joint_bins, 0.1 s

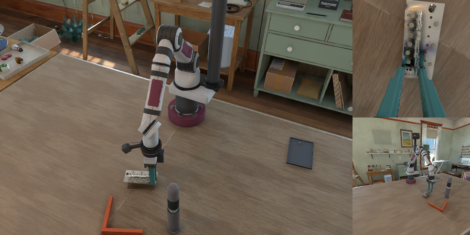R joints -9 40 101 -12 45 -114, 414 66 818, 1 -1 -100, -92 -38 -1, 23. Camera 989 457 1718, -66 -34 -67, -45 89 -1

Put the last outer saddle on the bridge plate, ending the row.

128 129 128 128 127 128 49
